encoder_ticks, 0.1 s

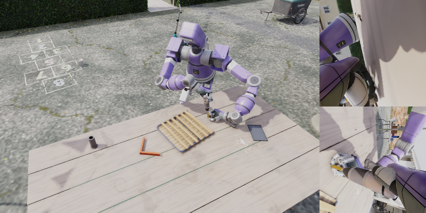R joints 92 3 -55 97 68 -64 -81, 485 228 171, 60 55 -59, -71 70 -7, 0, tips 71 93 79, 21 36 83, 5 38 73, -12 43 47. L joints 99 68 -97 83 -24 77 -11, 437 229 5, 38 -80 -45, 90 43 0, 0, tips 18 -41 106, 19 -54 107, 7 -45 63, -10 -43 56. Torso joints 314. Base. Camera 1595 383 1063, -69 -33 -64, -43 90 -1
3090,2077,1420,3155,2824,1326,1125,0,71,93,79,21,36,83,5,38,73,-12,43,47,3178,2819,945,2991,1777,2928,1924,0,18,-41,106,19,-54,107,7,-45,63,-10,-43,56,314,0,0,2048

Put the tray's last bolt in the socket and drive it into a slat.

3098,2076,1425,3159,2827,1320,1132,0,65,95,81,21,34,76,5,39,66,-13,45,46,3177,2819,944,2991,1777,2926,1922,0,19,-46,103,20,-50,105,7,-45,63,-10,-43,56,314,0,0,2048
